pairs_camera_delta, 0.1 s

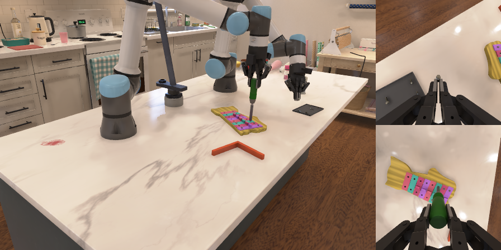R 281 -183 1234, -1 92 39, 71 28 -64, 29. L 525 -142 1403, -5 99 -11, -96 -8 -25, 3. Camera 516, 1 -92 -39

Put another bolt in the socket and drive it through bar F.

R: position x=+0 y=+5 z=+2 grip=-29 | L: position x=-12 y=+6 z=-13 rotation rx=-8.0 ry=+4.9 rz=-0.2 grip=-3
